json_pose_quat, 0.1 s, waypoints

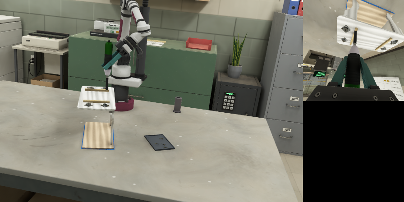R 338 13 313, 36 -62 -70, 87 50 0, 36. Camera 1778 473 669, -94 -15 -32, -19 98 9
{"arm": {"position": [0.338, 0.013, 0.313], "rotation": [0.334, 0.461, 0.799, -0.193], "gripper": 0.036}}

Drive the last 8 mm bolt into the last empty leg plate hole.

{"arm": {"position": [0.338, 0.013, 0.327], "rotation": [0.335, 0.459, 0.801, -0.188], "gripper": 0.001}}
